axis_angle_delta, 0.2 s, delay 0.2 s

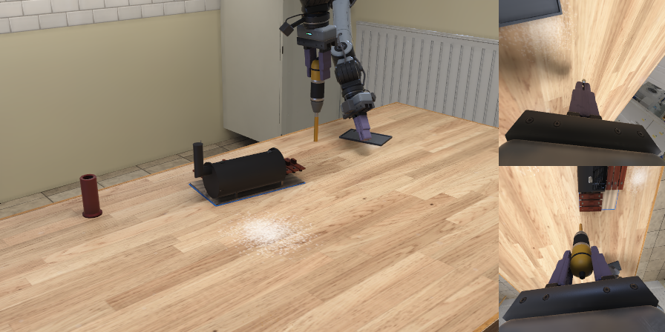R 412 -109 301, 0 12 -99, -100 0 0, 35. L 373 145 61, 56 -20 -80, 81 -3 58, 2. Base. Camera 1435 -1183 647, -71 59 -38, 64 77 -1

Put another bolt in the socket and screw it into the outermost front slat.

right position: 0.0 0.0 0.1; gripper: 0.0
left position: 1.8 -2.6 -0.1; rotation: 0.47 -0.44 -0.77 25.7; gripper: 0.0
base: 0.0 0.0 0.0
